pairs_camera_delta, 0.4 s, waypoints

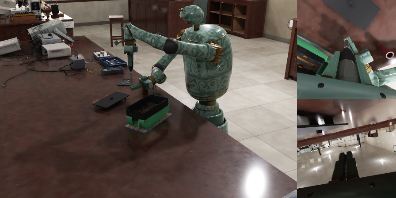R -102 -69 2119, -85 37 -37, 50 33 -80, 4. L -111 -221 2053, 1 93 37, 23 -37 90, 29. Base. Camera 843, -1 -93 -37

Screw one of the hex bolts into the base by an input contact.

R: position x=+0 y=+0 z=+0 grip=-4 | L: position x=-2 y=+18 z=+6 grip=-10
